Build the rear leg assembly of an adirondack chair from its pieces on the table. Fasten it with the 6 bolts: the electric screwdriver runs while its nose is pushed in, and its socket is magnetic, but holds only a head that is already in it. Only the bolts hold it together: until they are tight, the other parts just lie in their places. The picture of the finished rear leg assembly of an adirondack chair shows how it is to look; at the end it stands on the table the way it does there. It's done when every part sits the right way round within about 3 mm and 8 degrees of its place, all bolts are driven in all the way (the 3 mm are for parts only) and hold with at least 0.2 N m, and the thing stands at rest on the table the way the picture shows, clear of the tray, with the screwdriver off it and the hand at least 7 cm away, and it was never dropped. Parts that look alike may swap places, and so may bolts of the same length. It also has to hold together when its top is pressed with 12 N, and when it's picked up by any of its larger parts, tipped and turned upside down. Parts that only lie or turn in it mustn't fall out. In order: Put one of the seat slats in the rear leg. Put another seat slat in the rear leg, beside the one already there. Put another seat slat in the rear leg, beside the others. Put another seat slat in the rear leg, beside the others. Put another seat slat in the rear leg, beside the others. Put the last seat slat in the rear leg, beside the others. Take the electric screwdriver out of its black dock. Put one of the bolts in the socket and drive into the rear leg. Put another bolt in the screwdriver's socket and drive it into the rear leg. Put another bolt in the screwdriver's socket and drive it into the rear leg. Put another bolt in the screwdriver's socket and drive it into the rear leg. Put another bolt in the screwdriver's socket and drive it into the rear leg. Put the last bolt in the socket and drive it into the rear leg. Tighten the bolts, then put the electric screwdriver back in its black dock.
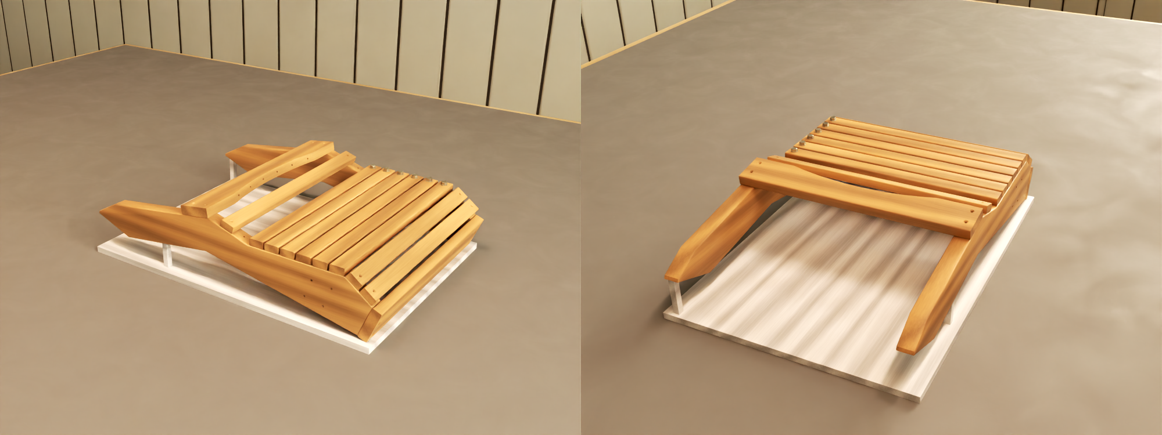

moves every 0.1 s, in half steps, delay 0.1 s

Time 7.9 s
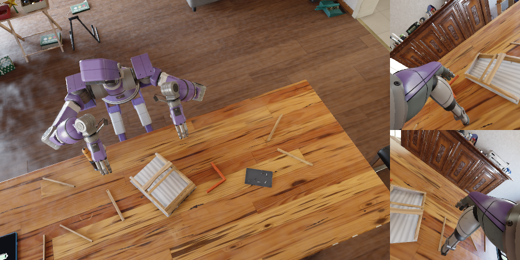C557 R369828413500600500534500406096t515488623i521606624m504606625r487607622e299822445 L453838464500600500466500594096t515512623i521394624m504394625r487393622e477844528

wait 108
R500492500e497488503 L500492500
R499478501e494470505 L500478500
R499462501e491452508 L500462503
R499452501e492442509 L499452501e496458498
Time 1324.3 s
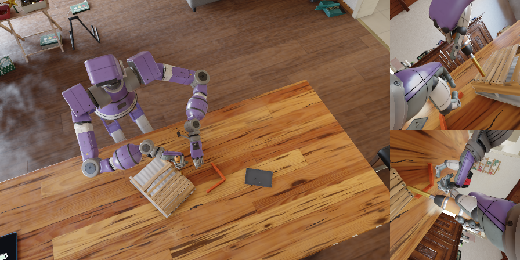C557 R460853408545537419586506551000t566596578i521532575m505528562r489527553e348843413 L475881429508589456485545588003t517466606i518440608m506457574r490460566e481838545

R488500487515508505500 L517504501501486507500t501495498i501505498m500500498r500499498
R479498476522514507500 L527508503504478510500t501493496i501507496m500500497r500500497
R473498470528518510500 L535512503505472512500t501494497i501506497m500500497r500500497
R471498467530520513500 L541512504506468513500t500503502i500497502m500500502r500500502
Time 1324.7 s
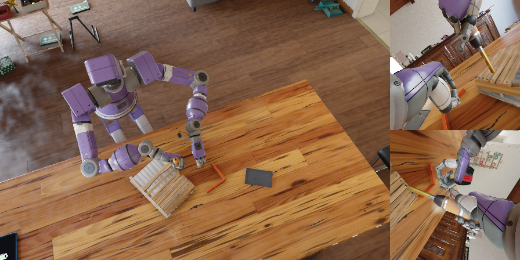C557 R456854403537549421590503544000t566596578i521532575m505528562r489527553e347841412 L480883429508591458470542586000t518460603i519446605m507457571r490460563e480840544

R471500467532520512500 L541514507506468513500i499495503m500500502r500500503
R469500466532522512500 L541514507505466514500
R469502466531524510500 L541514507505466514500m500500501e497508487
R468506470529524512500 L541512504506466513500
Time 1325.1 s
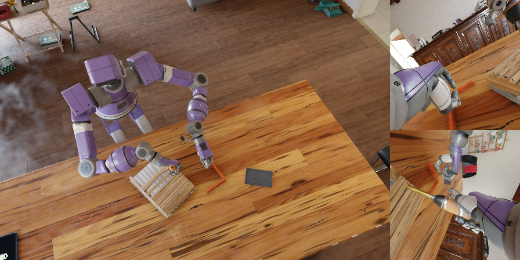C557 R450855397523566428595502532000t566596578i521532575m505528562r489527553e346839411 L487885431508593463449536579000t518464606i518442608m507457573r490460566e479842543

R465510472528524510500 L541512504506468513500
R462510475529526509500 L541514504506468513500
R463510477529526509500e492490494 L541514504506468513500
R465510475528526510500 L542514505506466513500
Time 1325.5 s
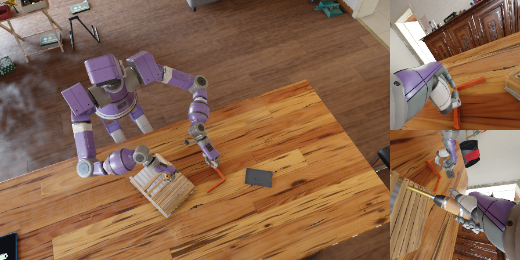C557 R442857392506580441599504516000t566596578i521532575m505528562r489527553e345837410 L496888432507595469430527566001t518465606i518441608m507457574r490460566e479844539

R463510474526526509500 L542512505505466514500
R463508479526528509500 L541512507503468513500
R461506481526528509500 L541512507506468513500
R461506484525528507500 L544514507506468513500
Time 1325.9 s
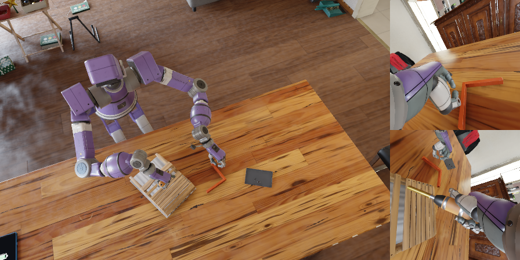C557 R433860388489591459599510496000t566596578i521532575m505528562r489527553e344835409 L505892434503597474412515546001t518465606i518441608m507457574r490460566e478846533

R461506484525530507500 L542514505506468513500
R461506484525530507500 L542514505505468512500
R463502482525530507500 L541512504505468512500e499496466
R463502485524528508500 L534510505505474512500
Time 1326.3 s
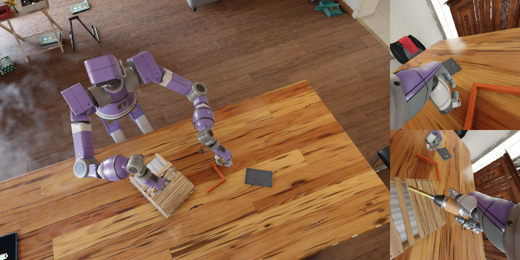C557 R425862385479595476597516479000t566596578i521532575m505528562r489527553e342835408 L513894435500597478404506527001t518465606i518441608m507457574r490460566e477847528

R464500487522528507500 L525506504504480507500
R464500489522530507500 L513504502501488504500
R462500491522532507500
R462500491522530507500
